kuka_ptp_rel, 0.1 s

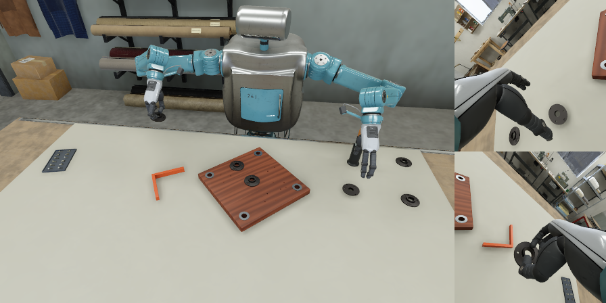R joints 91 79 -48 123 76 -91 46, 492 -373 986, -2 0 -100, 99 -12 -2, 11, tips 17 29 107, 18 65 108, 6 45 64. L joints 70 69 -39 112 61 -82 39, 565 374 902, 0 0 -100, -100 -8 0, 96, tips 15 12 123, 21 -106 124, 4 -106 125. Torso joints 162. Base. Camera 1351 72 1550, -76 -16 -63, -18 98 -3

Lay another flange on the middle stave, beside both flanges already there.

R: PTP_REL {A1 0.34, A2 -3.29, A3 -0.29, A4 -0.19, A5 -1.06, A6 -1.36, A7 1.17}
R: GRIP(0.0)
L: PTP_REL {A1 0.08, A2 -0.18, A3 -0.06, A4 -0.21, A5 -0.07, A6 -0.06, A7 -0.10}
